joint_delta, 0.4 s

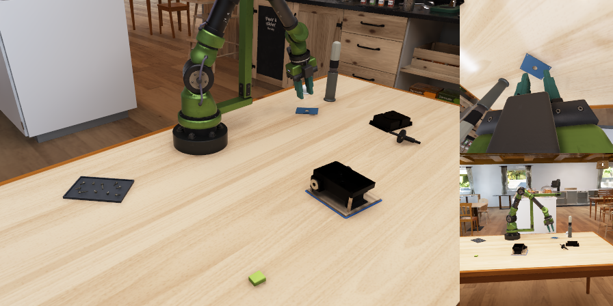R joints -56 20 27 119 -26 32 104, 71 412 86, 4 28 -96, -29 -92 -28, 30. Camera 875 -647 553, -66 58 -48, 66 75 0

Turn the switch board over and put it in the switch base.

R507508513503479486533500
